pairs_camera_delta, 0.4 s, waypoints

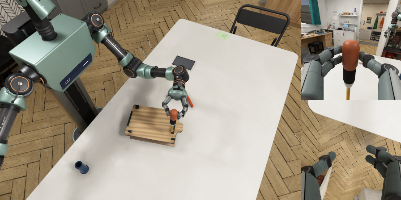R -499 545 660, 6 54 84, 98 12 -15, 62, tips 0 -40 146, 12 39 147, -12 38 146. L 103 62 871, -22 81 -54, -97 -16 15, 27, tips 0 22 145, 12 -22 146, -12 -22 146. Base. Camera 1088, -5 -56 -83

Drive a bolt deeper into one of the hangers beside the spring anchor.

R: position x=+2 y=-1 z=+0 rotation rx=+0.5 ry=-0.4 rz=-0.2 grip=+1 thumb thumb_x=+0 thumb_y=+0 thumb_z=+0 index index_x=+0 index_y=+1 index_z=+0 middle middle_x=+0 middle_y=+1 middle_z=+0 | L: position x=+2 y=-2 z=+1 rotation rx=-0.1 ry=-0.1 rz=+0.1 grip=-15 thumb thumb_x=+0 thumb_y=-33 thumb_z=-17 index index_x=+0 index_y=+27 index_z=-11 middle middle_x=+0 middle_y=+27 middle_z=-11 | base forward=+0 left=+0 turn_left=+0.0
